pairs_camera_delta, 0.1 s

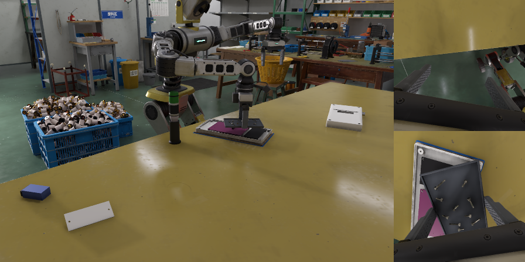R 182 -40 1252, 0 94 35, -1 35 -94, 96. L 415 -374 1744, 0 93 36, -92 14 -36, 110. Base. Camera 490, 0 -93 -36

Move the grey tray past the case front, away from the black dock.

R: position x=+27 y=-20 z=+40 rotation rx=+0.0 ry=-0.2 rz=+0.0 grip=-10 | L: position x=+0 y=+0 z=+0 rotation rx=+0.0 ry=+0.0 rz=-0.1
